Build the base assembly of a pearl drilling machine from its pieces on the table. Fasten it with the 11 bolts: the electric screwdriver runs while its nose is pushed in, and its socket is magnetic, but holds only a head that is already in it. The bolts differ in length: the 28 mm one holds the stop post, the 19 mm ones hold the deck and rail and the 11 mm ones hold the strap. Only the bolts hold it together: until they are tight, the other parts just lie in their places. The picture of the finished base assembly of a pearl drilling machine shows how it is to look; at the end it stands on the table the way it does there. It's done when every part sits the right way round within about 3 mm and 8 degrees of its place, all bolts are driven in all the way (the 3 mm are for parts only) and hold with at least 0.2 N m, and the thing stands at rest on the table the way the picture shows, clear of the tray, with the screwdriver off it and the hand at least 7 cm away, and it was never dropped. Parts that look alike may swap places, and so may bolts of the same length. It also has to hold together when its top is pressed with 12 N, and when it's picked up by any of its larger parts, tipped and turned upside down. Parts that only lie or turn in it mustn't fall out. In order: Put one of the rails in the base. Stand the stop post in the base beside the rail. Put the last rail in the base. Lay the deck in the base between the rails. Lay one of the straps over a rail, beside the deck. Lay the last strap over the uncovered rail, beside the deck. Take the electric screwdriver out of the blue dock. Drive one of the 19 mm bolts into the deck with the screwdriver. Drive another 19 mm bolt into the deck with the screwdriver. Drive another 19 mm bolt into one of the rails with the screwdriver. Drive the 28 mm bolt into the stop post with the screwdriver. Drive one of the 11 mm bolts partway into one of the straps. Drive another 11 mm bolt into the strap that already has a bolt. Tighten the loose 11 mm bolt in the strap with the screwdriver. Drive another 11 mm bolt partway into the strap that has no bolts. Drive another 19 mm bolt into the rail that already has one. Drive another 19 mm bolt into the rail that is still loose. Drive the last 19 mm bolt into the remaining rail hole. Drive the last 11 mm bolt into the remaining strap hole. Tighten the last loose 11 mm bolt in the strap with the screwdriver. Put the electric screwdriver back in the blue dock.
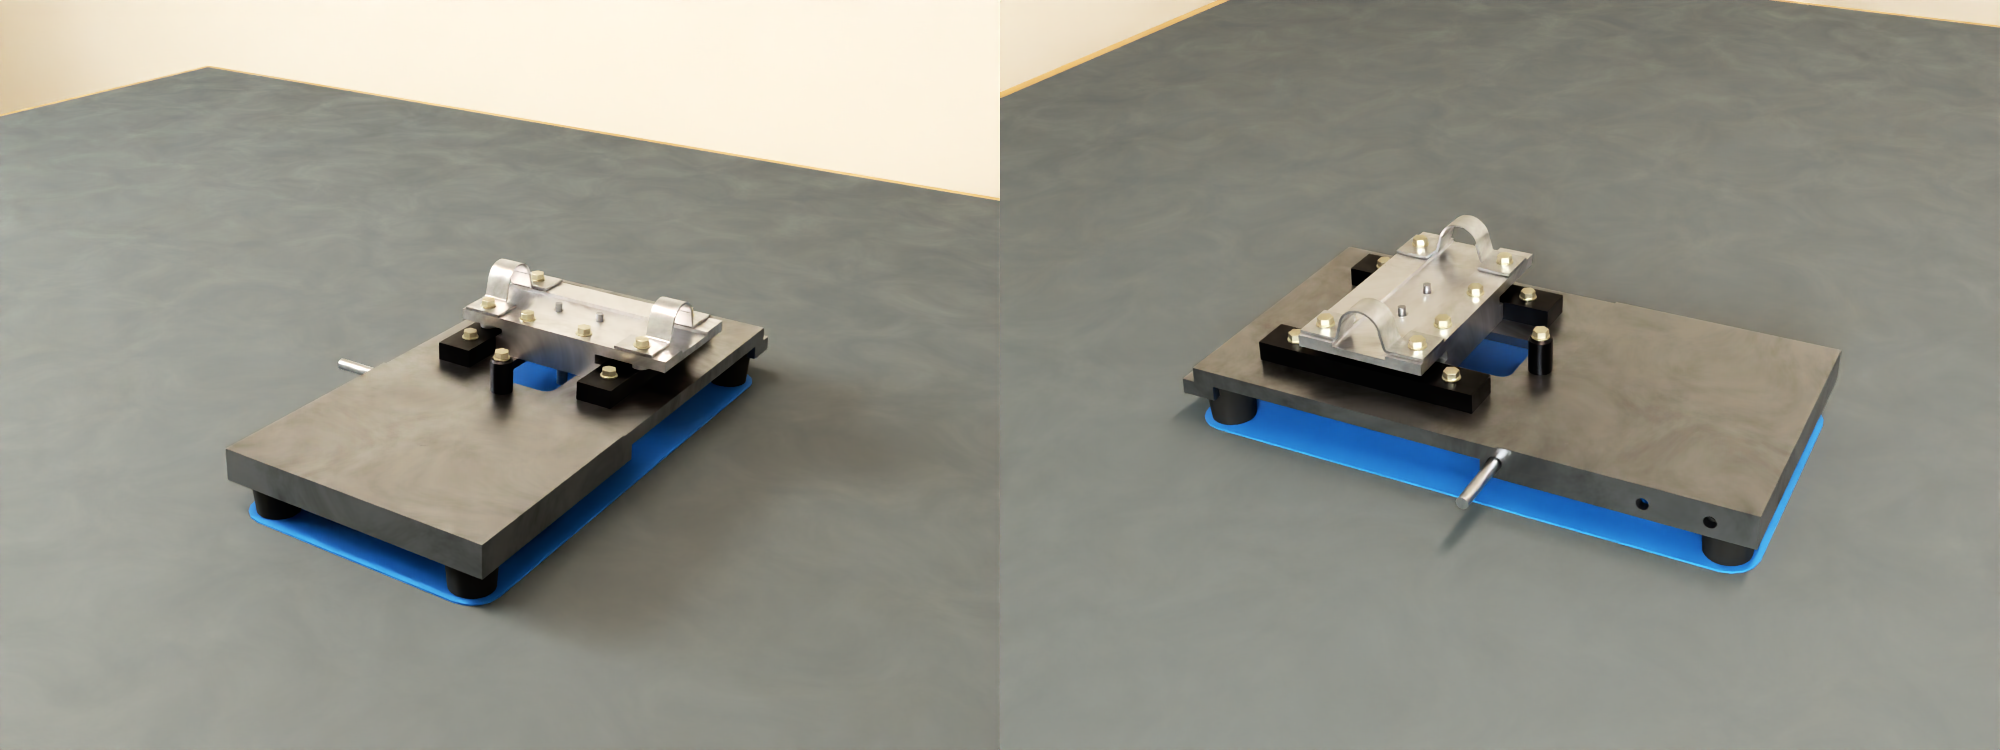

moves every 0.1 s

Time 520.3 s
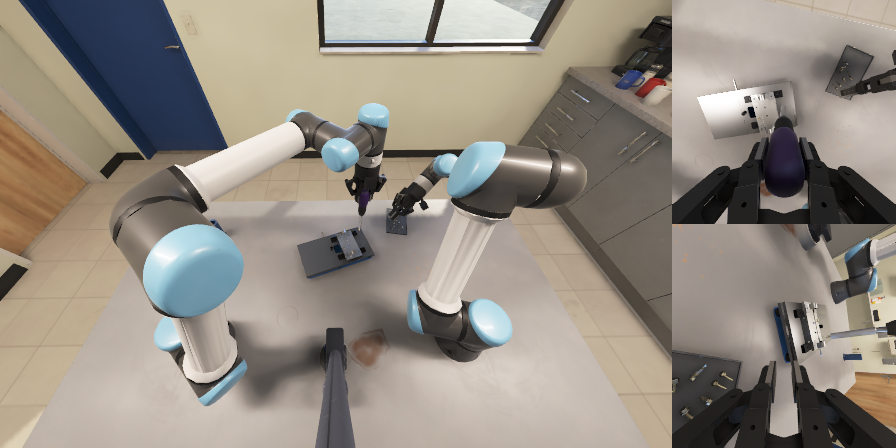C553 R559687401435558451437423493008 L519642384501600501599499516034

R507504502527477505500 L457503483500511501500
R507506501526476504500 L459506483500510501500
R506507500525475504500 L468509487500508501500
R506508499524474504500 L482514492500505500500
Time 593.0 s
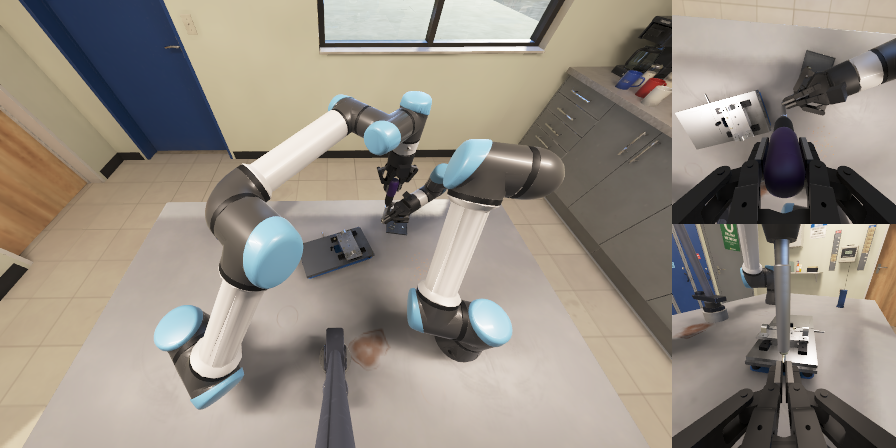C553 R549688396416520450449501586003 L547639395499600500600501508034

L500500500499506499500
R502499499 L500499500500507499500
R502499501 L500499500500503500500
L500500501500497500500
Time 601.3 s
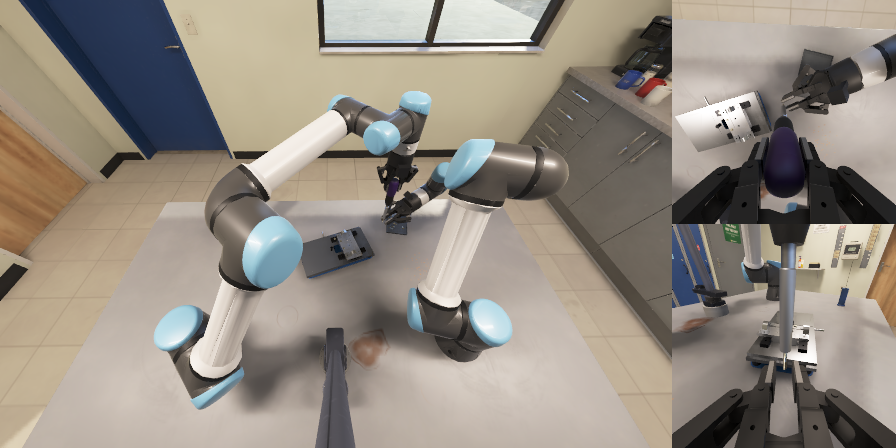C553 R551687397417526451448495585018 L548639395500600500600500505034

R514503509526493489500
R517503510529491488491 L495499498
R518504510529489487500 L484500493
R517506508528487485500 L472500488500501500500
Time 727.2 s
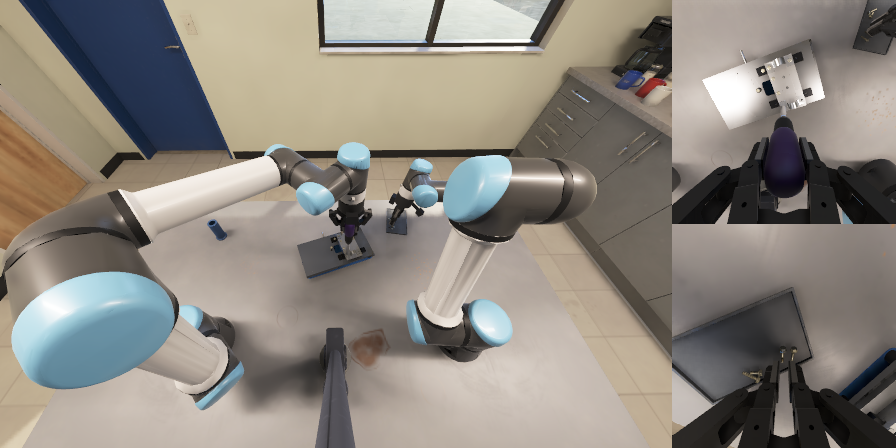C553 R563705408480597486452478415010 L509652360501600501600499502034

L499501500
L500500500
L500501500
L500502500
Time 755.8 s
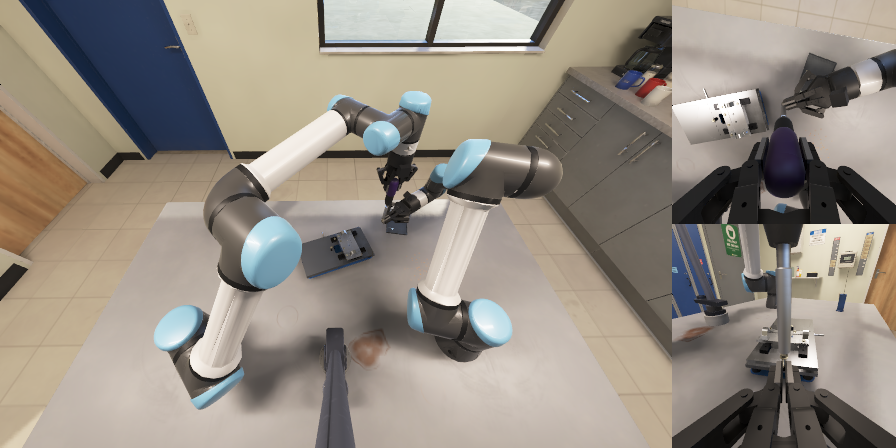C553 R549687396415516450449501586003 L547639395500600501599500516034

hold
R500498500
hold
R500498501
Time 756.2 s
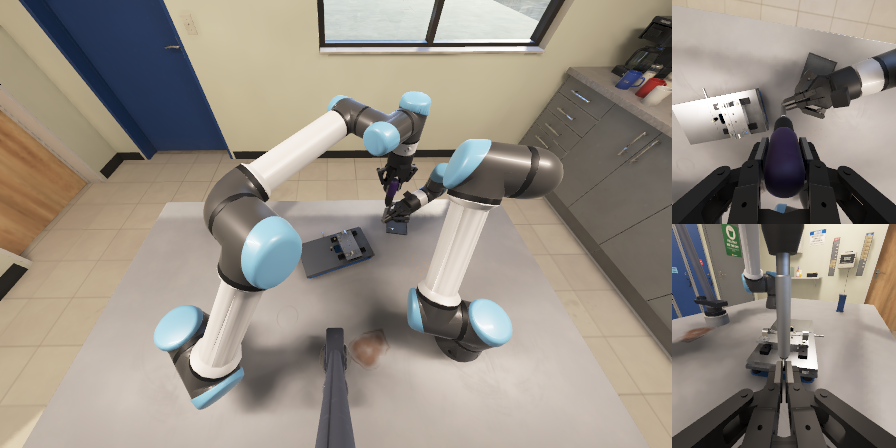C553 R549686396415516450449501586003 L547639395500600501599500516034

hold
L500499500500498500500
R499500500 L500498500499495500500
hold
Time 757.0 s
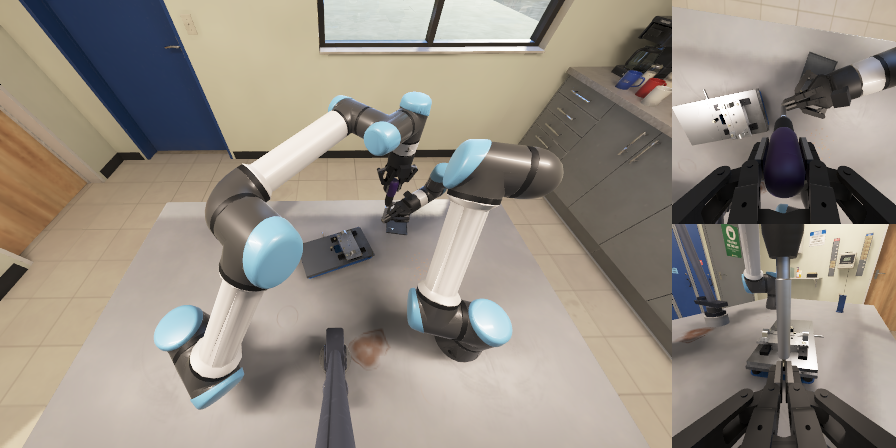C553 R549686396415516450449501586003 L547639395500600500599500514034

L500498500500499500500
R500500501 L500499500500494500500
L499499500500492500500
R499500501
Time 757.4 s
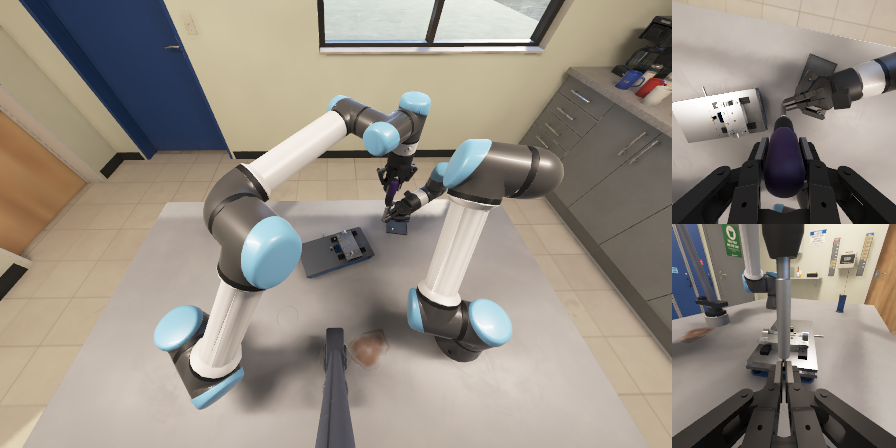C553 R550686396415516450449501586003 L547639395500600501598500520034

R499499500 L500499500500501501500
L501499500499508500500
R500499499 L500499500499513500500
R500498500 L500500500500509500500
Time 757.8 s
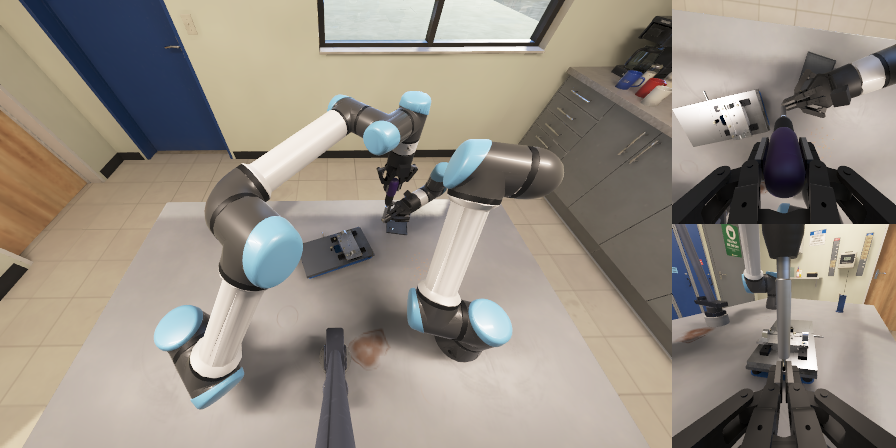C553 R549686396415516450449501586003 L547639395500600500600500510034

L500500499500497500500
L500500500500489500500
L500501500500487500500
hold
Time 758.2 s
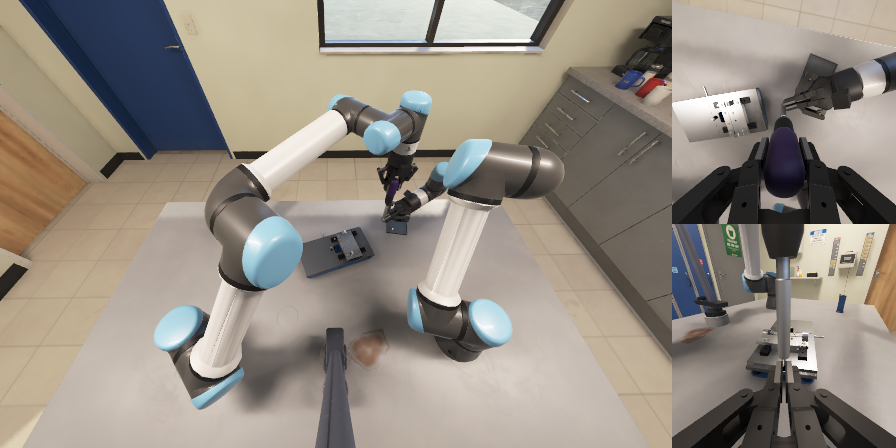C553 R549685396415517450449500586003 L547639395500600501598500521034

L500501500500502500500
R500500500 L500501500500506500500
L500501500500504500500
hold
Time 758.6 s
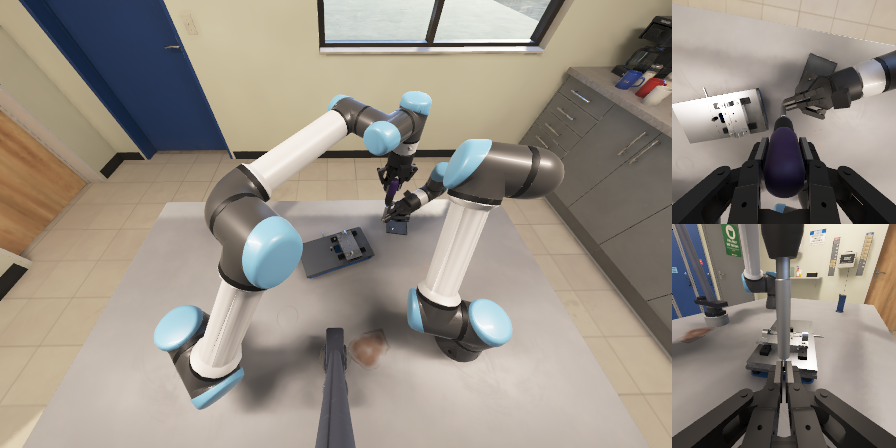C553 R549686396415517450449501586003 L547639395500600501599500517034

hold
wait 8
R500500500500500500514
R500500500500500500512 L500500500
hold
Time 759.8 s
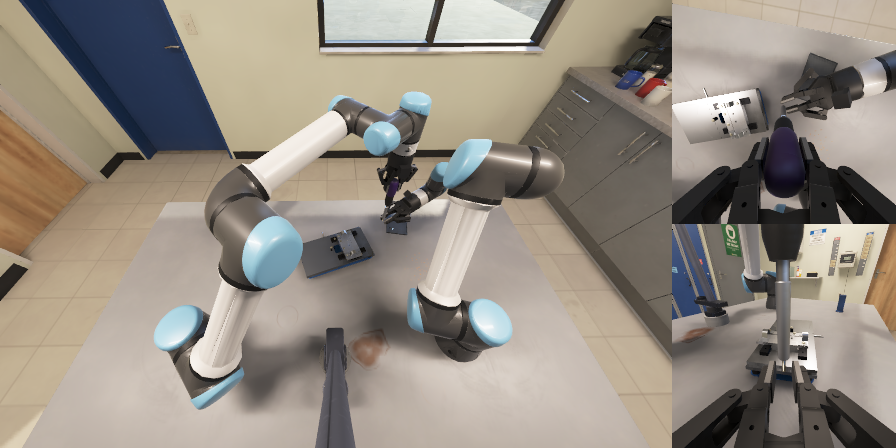C553 R549686396415517450449500586018 L547639395500600500599500517034

hold
hold
hold
hold
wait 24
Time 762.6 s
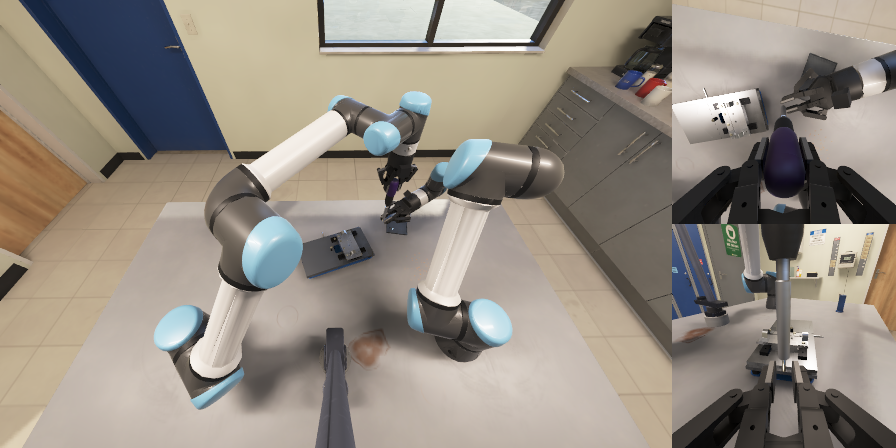C553 R549686396415517450449501586018 L547639395500600501599500517034

hold
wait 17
R501500500503500500500
R503500502512500501500
R506501504522499502500
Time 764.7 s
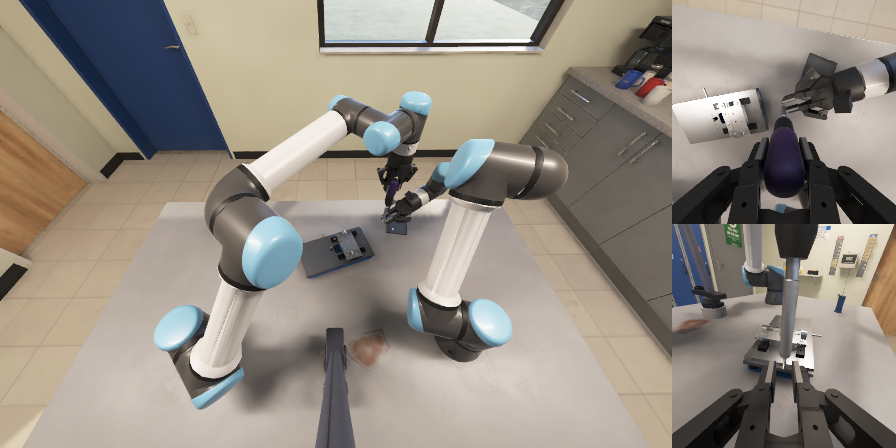C553 R550686397415522452449489585018 L547639395500600501599500517034

R508502505529498501500
R509502506533497500500 L497499499500501500500
R509501506534495500500 L486501497500502500500
R509501506534493499500 L474503495500504499500
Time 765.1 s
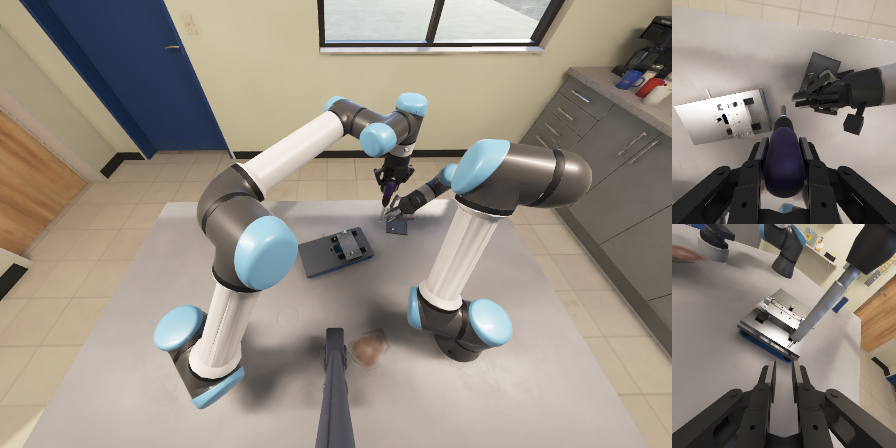C553 R554687399417542463445449566018 L543640394500600500599500514034

R509502506533491497500 L465504494500505499500
R509502506533490496500 L460503492500505500500
R509502505532489496500 L457503491500506500500
R509503504532488495491 L459506491500506500500
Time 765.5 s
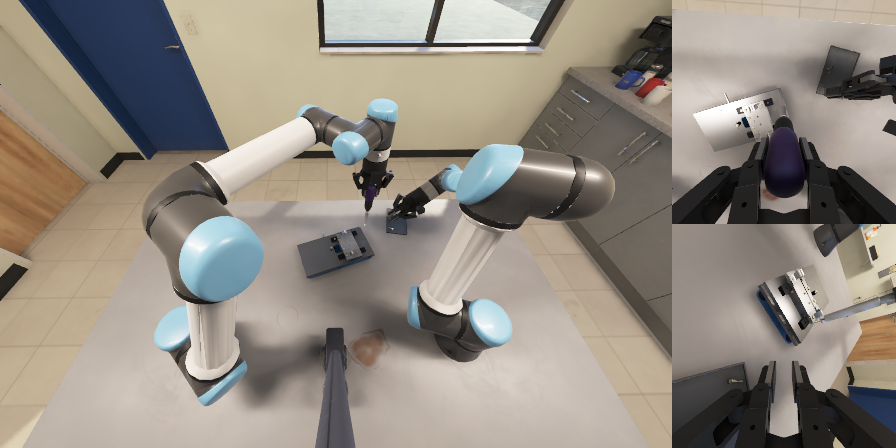C553 R558688402425561475434429525018 L525642391501600500600499506034

R506506504532486493500 L465513493501505500500
R504508503530485492500 L475519495500503501500
R502510501529484491500 L487519498500501501500
R501511501528483490500 L496515499
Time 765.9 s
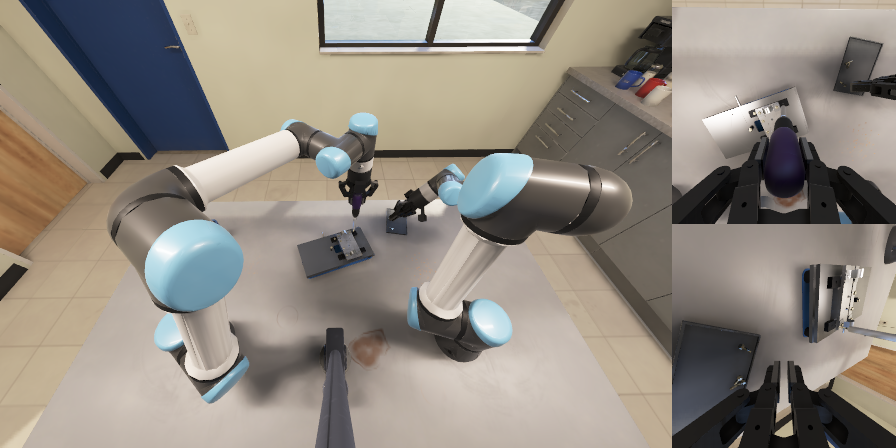C553 R560692403437577490427436476008 L516650389501600501600499502034

R500511501527482489500 L500507500
R501511501526481488500
R501511500526480486500 L500499500
R501512500524480485500
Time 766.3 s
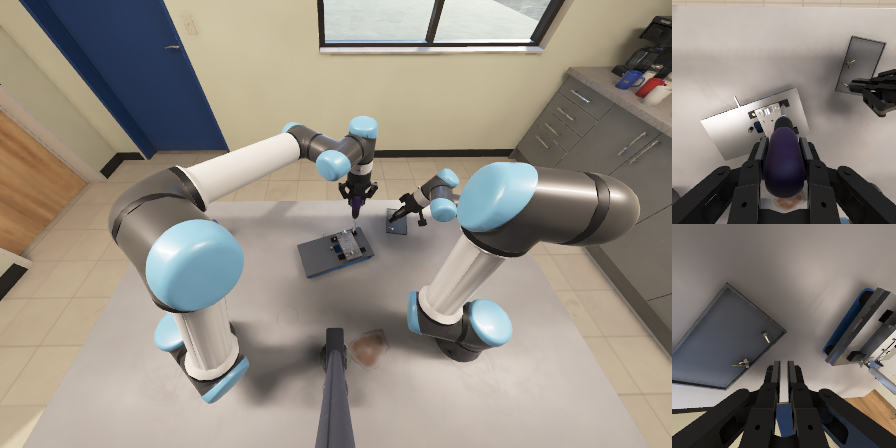C553 R561697403452588506431467435008 L516652389501600501600499502034

R501512501522479485500
R501513501519481485500
R500516500513487489500
R500517500507492493500
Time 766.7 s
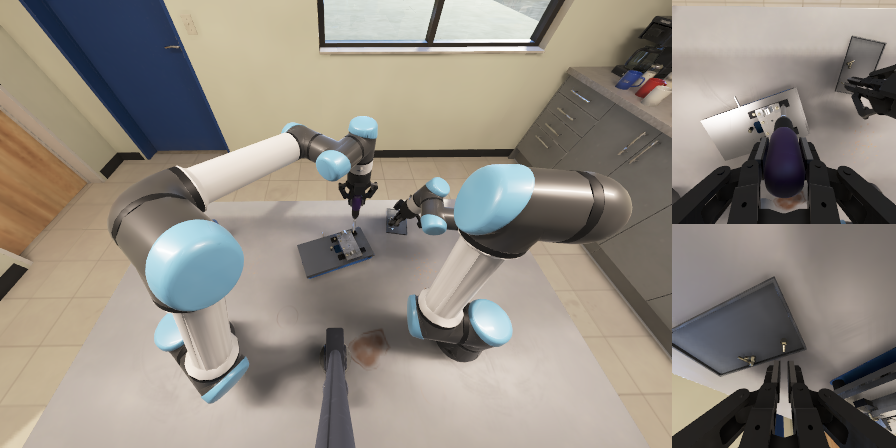C553 R561703404466592517447497415008 L516652389501600501600499502034

R500511500
R500503500
hold
hold
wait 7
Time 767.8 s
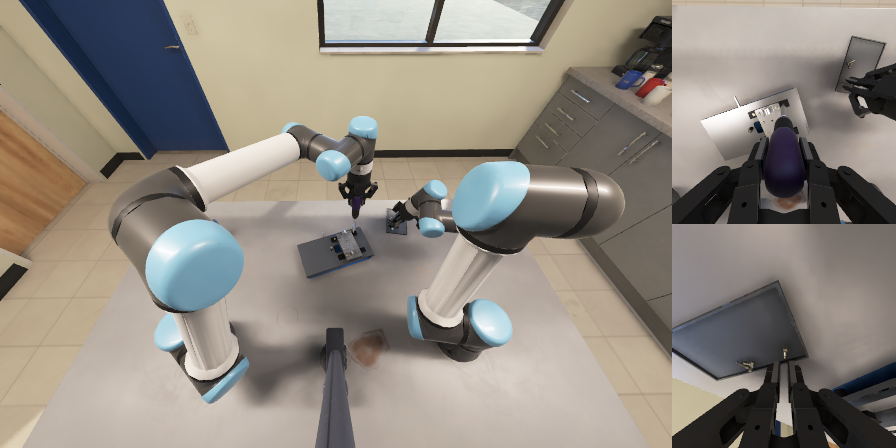C553 R561705404467593518448499414008 L516652389501600501600499502034

hold
hold
hold
hold
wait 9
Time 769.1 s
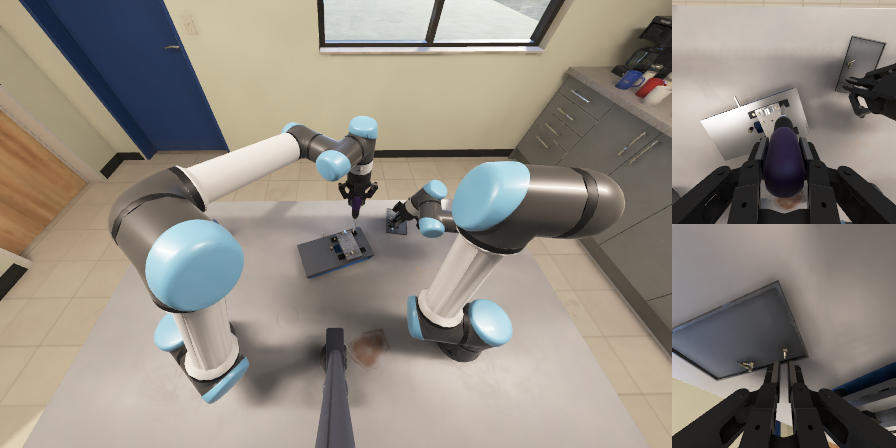C553 R561705404467593518448499414008 L516652389501600501600499502034

hold
hold
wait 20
R500504499500501500500 L500500500
R500507498500502500500
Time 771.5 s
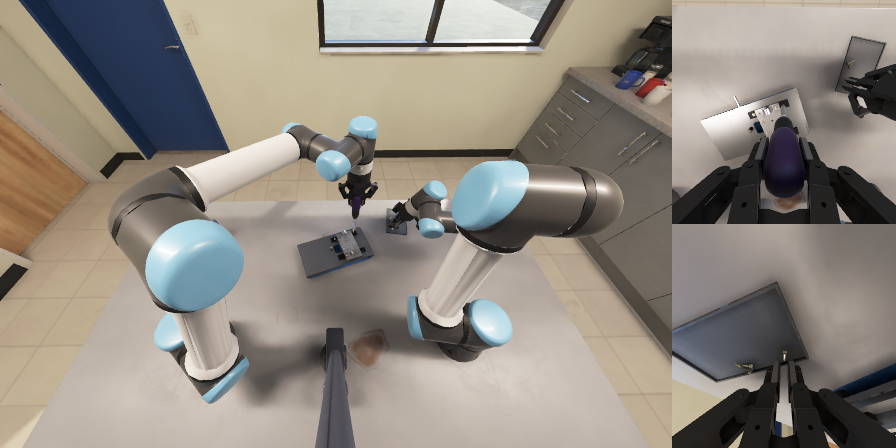C553 R561706403468593518448498415008 L516652389501600501600499502034

R500507499500502500500 L500501500
R500505500 L500501500
R500504500 L500501500
R500503500 L500501500
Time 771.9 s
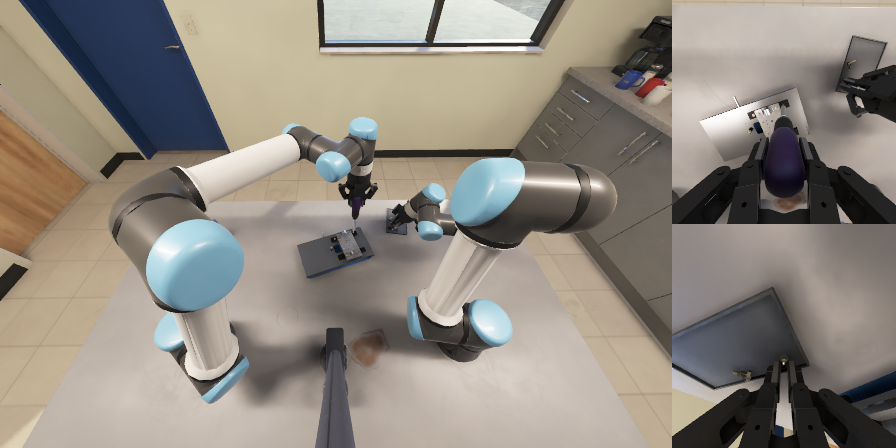C553 R561708403468593519446499416008 L516653389501600501600499502034

hold
L500501500
R500500500499500498500
R500500500497500495500 L500501500
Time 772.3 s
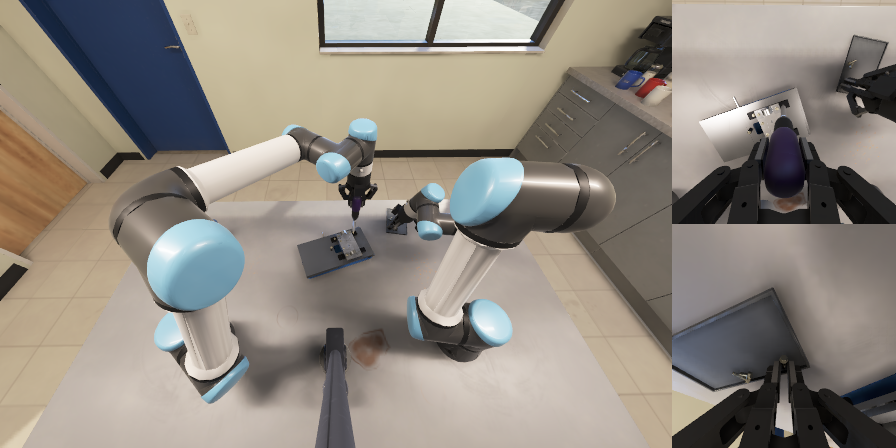C553 R561708403470594518446499416008 L516653389501600501600499502034

R500501500496500493500
R501501499495500492500 L500501500
R501501499495500492500
R501501499495500492500 L500501500
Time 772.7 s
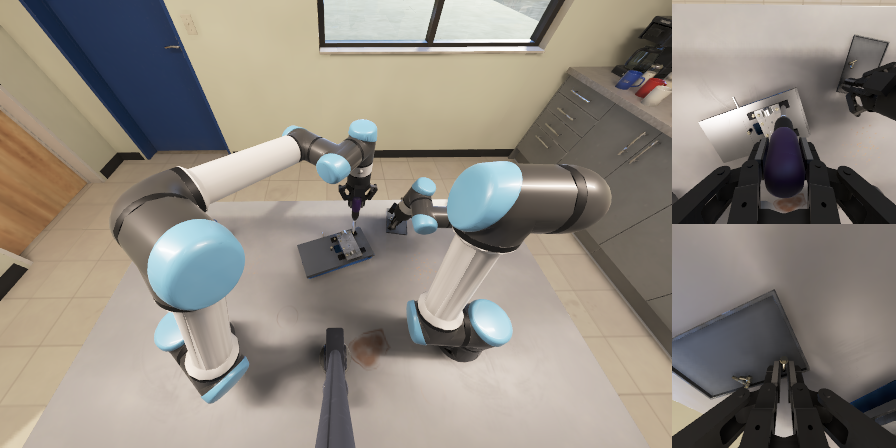C553 R561708403481598511446499416008 L516654389501600501600499502034

R501501499495500491500 L500501500
R501501500495500492500 L500501500
R500501499495500492500
R500501500495500492500 L500500500
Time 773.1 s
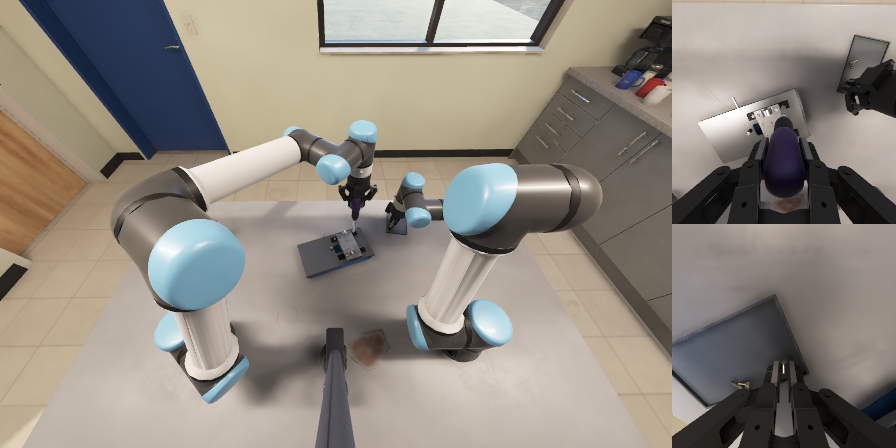C553 R561709403494600503446499416008 L516655389501600501600499502034

R500501500496500494500
R500500500497500496500
hold
R499501501
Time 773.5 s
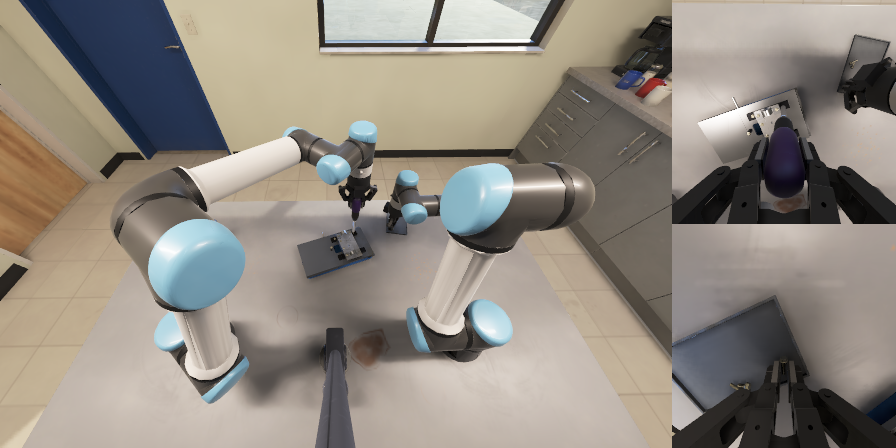C553 R562709403499600499446499416008 L516655389501600501600499502034

hold
hold
R500501500
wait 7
L500502500
R500500500 L500505500
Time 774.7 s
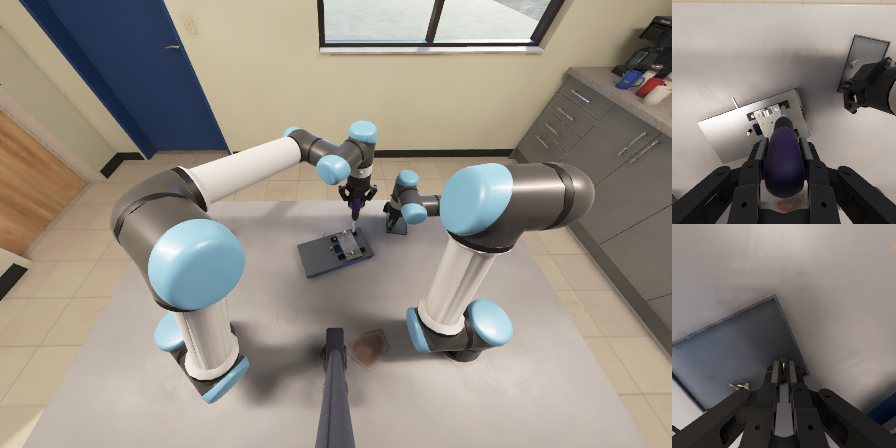C553 R561709403499600499446499416008 L516655389501600501600499502034

L500506500
L500505500
L500504500
R500500500500500500492 L500505500
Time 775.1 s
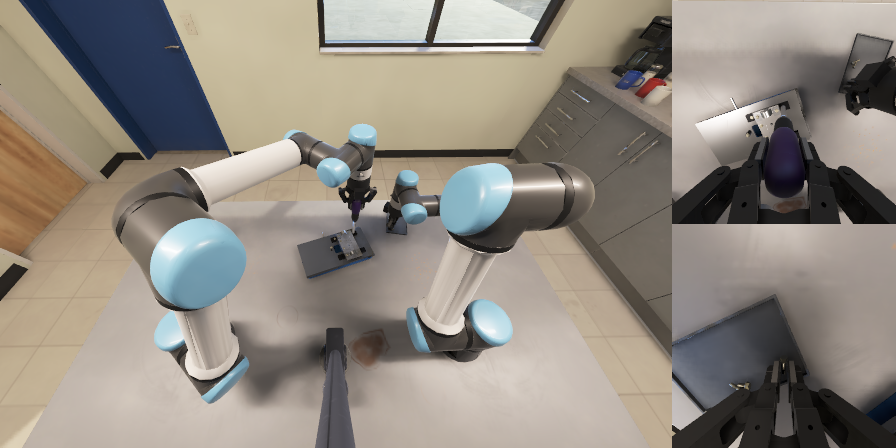C553 R561709403499600499446499416008 L516657389501600501600499502034

L500506500
L500505500
L500505500
hold
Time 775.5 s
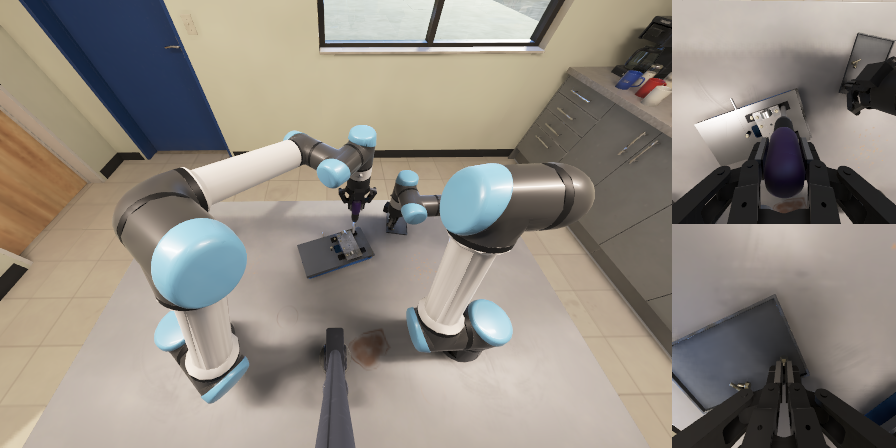C553 R561709403499600499446499416003 L516658389501600501600499502034

hold
hold
hold
L500505500
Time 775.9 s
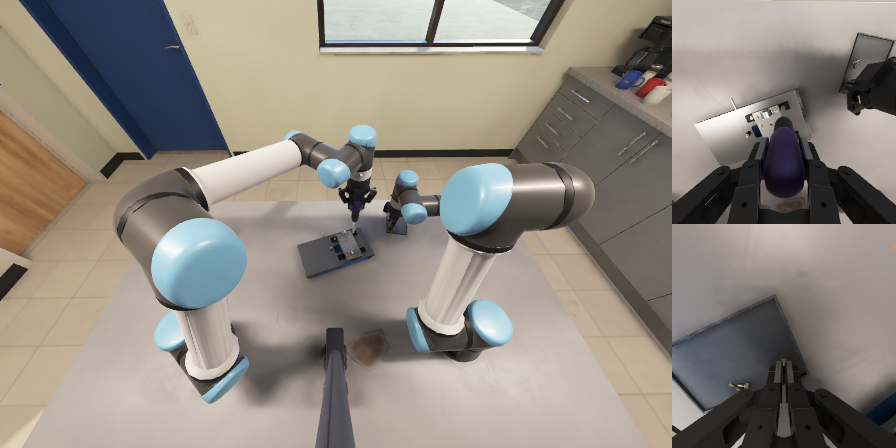C553 R561709403499600499446499416003 L516658389501600501600499502034

hold
hold
hold
hold
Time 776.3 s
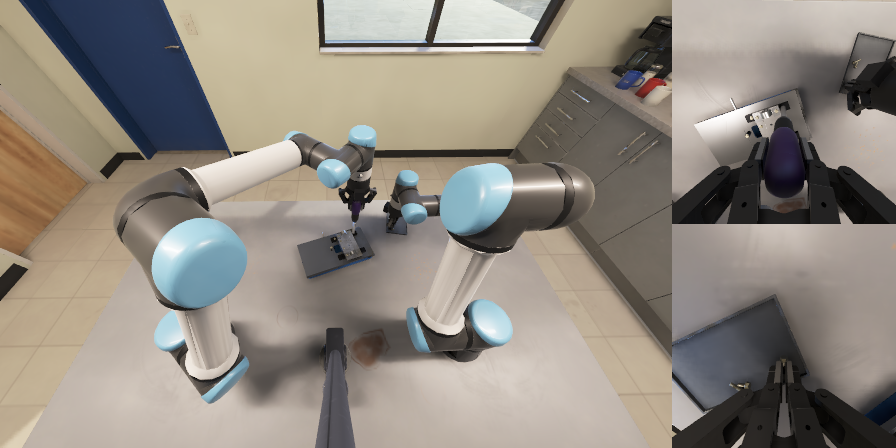C553 R561709403499600499446499416003 L516658389501600501600499502034

L500505500
hold
hold
hold
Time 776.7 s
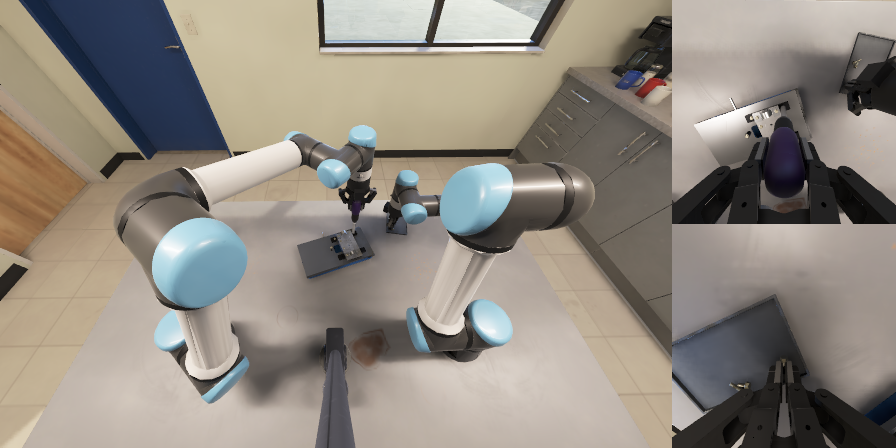C553 R561709403499600499446499416003 L516658389501600501600499502034

hold
hold
L500505500
hold
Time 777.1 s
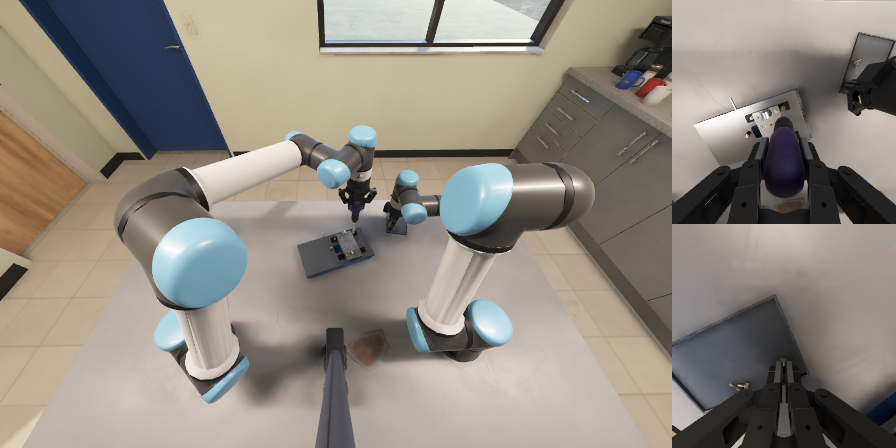C553 R561709403499600499446499416003 L516658389501600501600499502034

hold
hold
L500505500
hold
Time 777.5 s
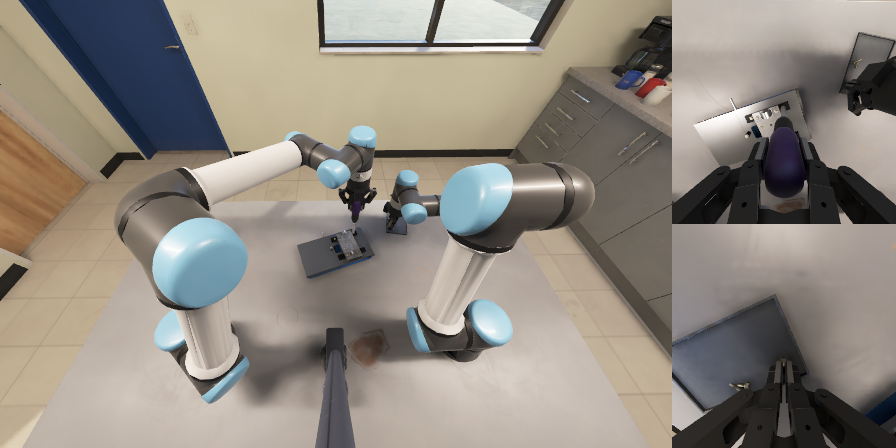C553 R561709403499600499446499416003 L516659389501600501600499502034

hold
hold
hold
L500505500
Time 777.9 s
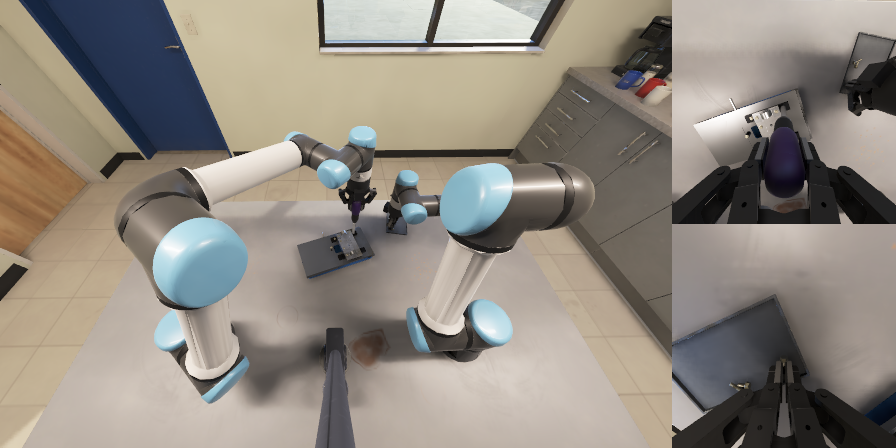C553 R561709403499600499446499416003 L516659389501600501600499502034

hold
hold
hold
hold
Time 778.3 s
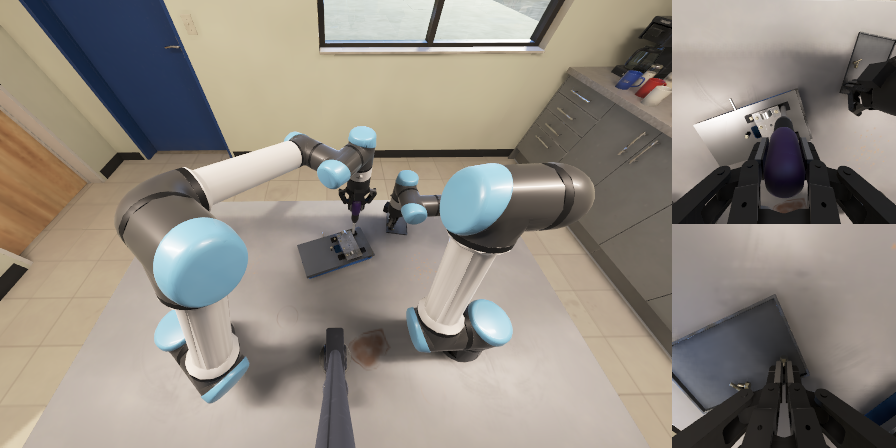C553 R561709403499600499446499416003 L516659389501600501600499502034

hold
L500505500
hold
hold
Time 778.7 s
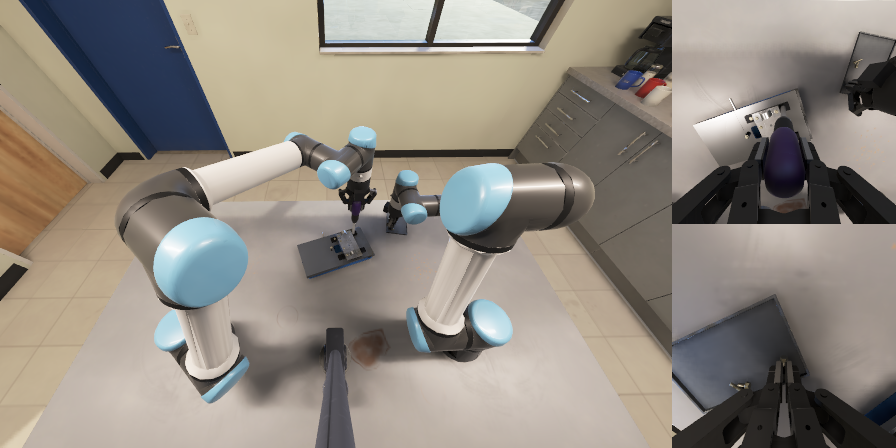C553 R561709403499600499446499416003 L516659389501600501600499502034

hold
hold
L500505500
hold
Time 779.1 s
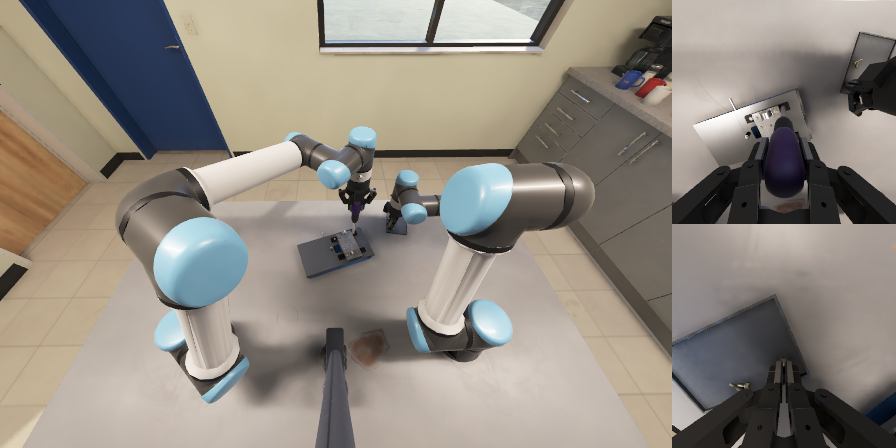C553 R561709403499600499446499416003 L516659389501600501600499502034

hold
L500505499
hold
hold
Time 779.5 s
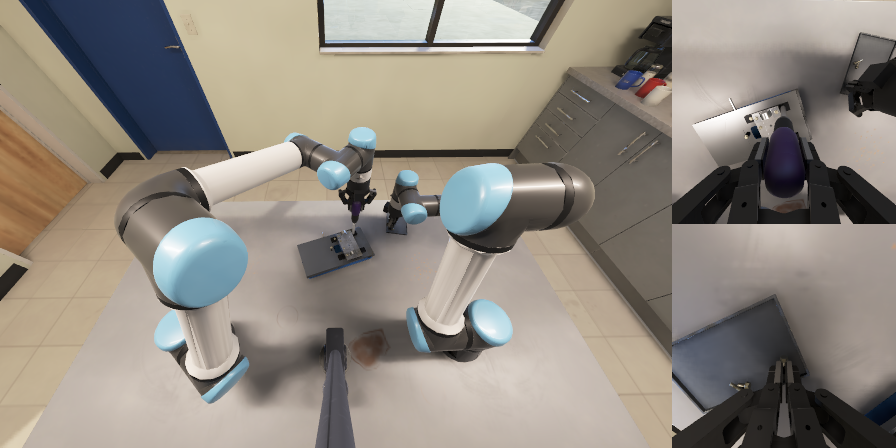C553 R561709403499600499446499416003 L516659389501600501600499503034

hold
hold
hold
hold
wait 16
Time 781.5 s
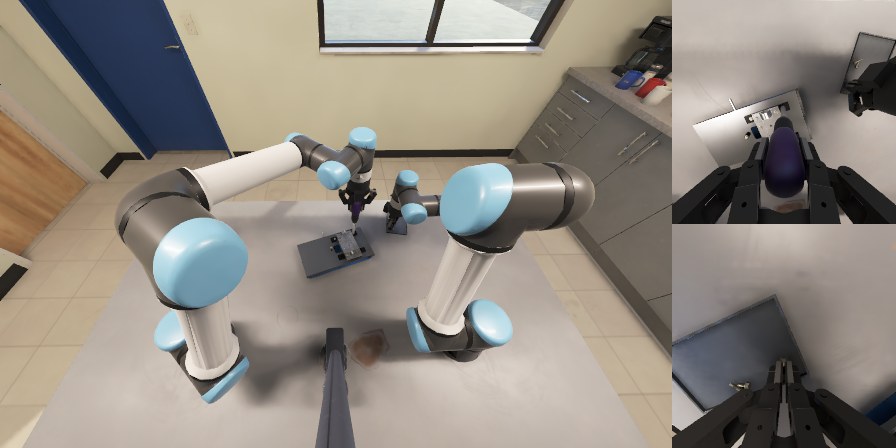C553 R561709403499600499446499416003 L517659389501600501600499502034

hold
hold
hold
R500499500498505503500 L500501500
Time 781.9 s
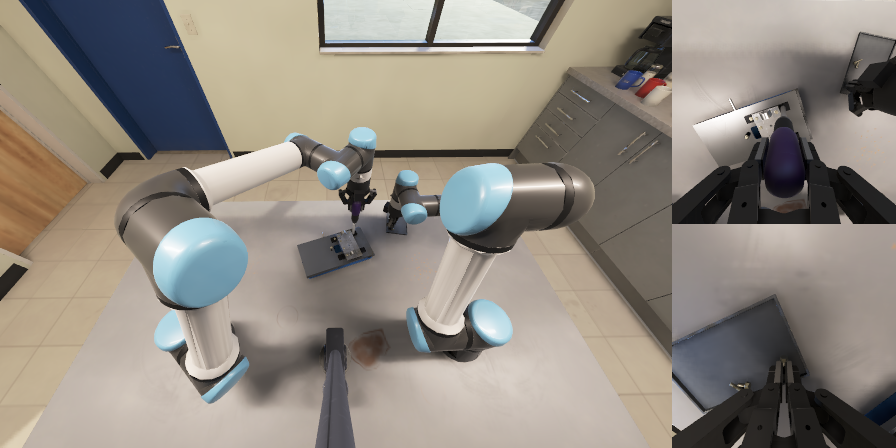C553 R561709403499600499445498416003 L517659389501600501600499502034

R499496500494514507500 L499496500
R498493499490521511500 L499490500
R498491499487525514500 L500482500
R499491499485528515500 L508472501
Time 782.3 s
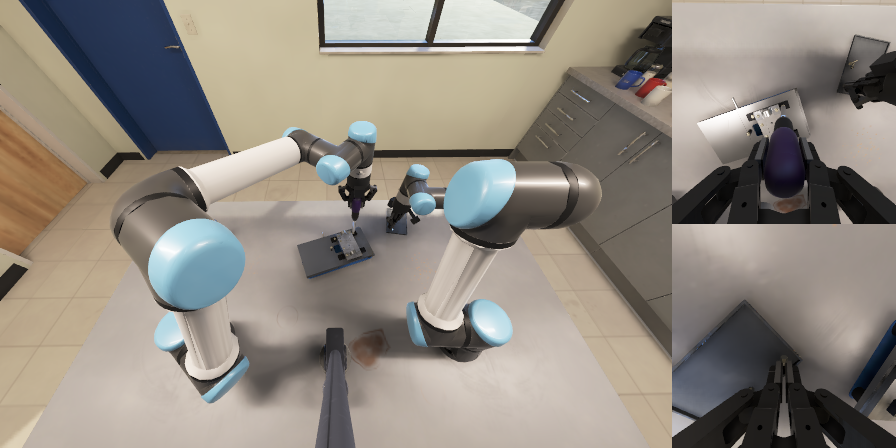C553 R561706403480597487423476440003 L517654389501600501600499502034

R499491500483527514500 L520469503
R499491500480527513500 L533470506499501501500
R499491500478526511500 L543476508
R500491500477525510500 L547482509
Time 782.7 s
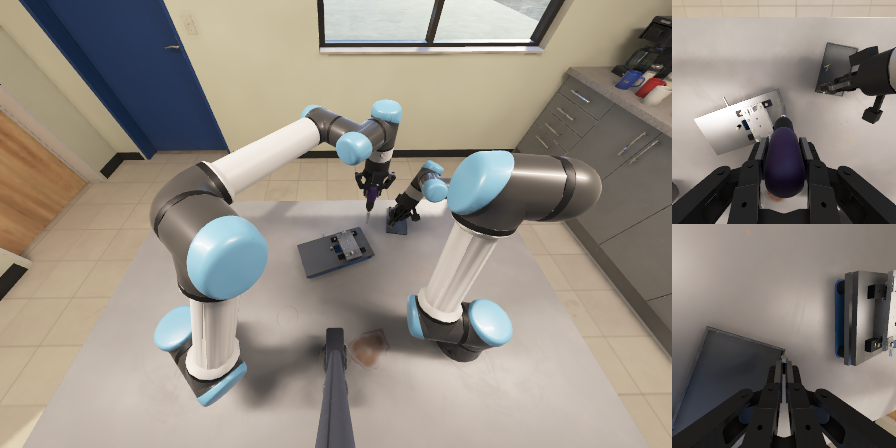C553 R560702402456585473414451486003 L532642392500600500600500501034

R500491500476523510500 L545483509
R501491500474522509500 L538487508
R501492500472521508500 L528494506
R501491500470520507500 L516499503
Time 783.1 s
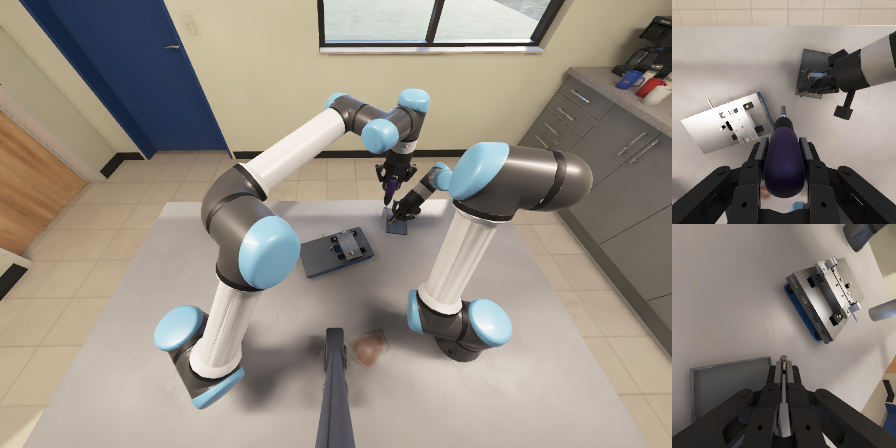C553 R561698402435566461424446535003 L547638395500600500600500501034

R501491500470518507500 L505500501
R502491500469515506500
R502491500467514506500
R501491500467512505500 L500499500
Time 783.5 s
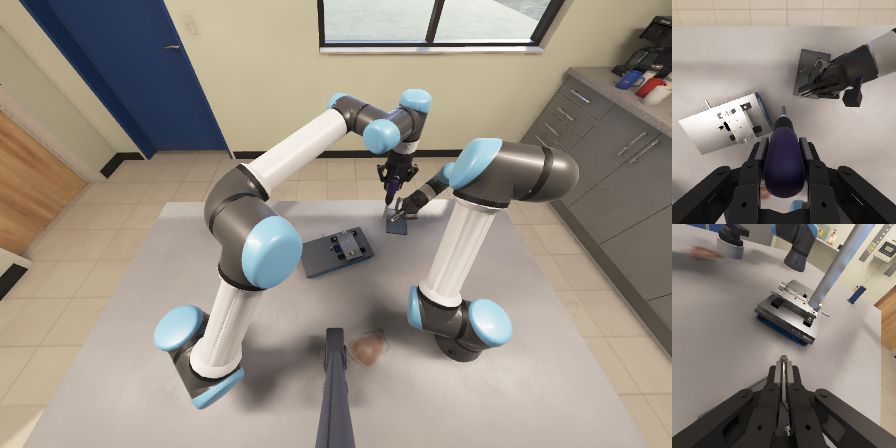C553 R561693403421540453440467573003 L547638395500600500600500501034

R500491499466510504500
R490491494469507504500
R476492486474505504500
R471494482483503502500
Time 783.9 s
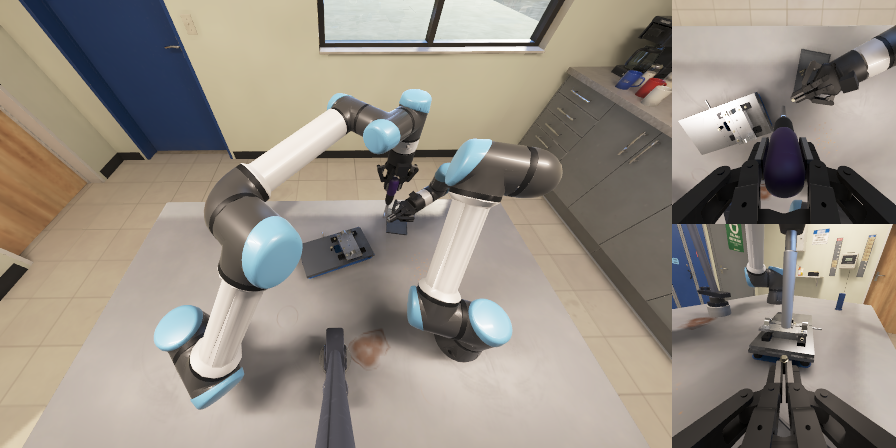C553 R555689399415516450449498586003 L548638395500600500600500501034

R476496485493501501500
R485498491
hold
R499500499
